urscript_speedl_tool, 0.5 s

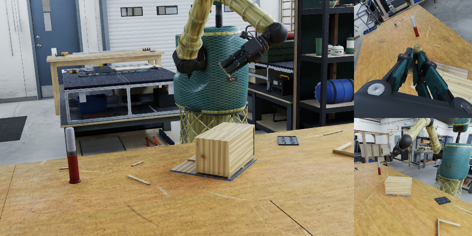R 191 194 1685, -85 52 -11, 21 51 83, 12. Base. Camera 626, -1 22 97, 100 5 0

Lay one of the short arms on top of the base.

speedl(in_tool([-0.109, 0.009, 0.045, -0.27, -0.47, -0.40]), a=5)
rq_move(255)
set_base([0.000, 0.000, 0.000])
